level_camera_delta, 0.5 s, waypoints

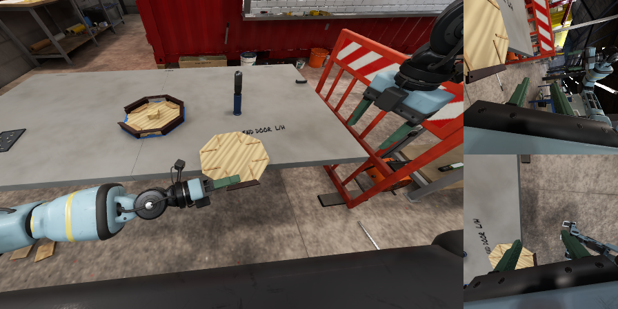R 337 259 283, 0 100 0, 38 0 -93, 79. L 4 387 220, 93 10 34, 23 -90 -37, 45. Base. Head -5 51. Camera 517, 0 78 63, 100 0 0

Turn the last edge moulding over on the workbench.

R500500500 L441530538475443468500
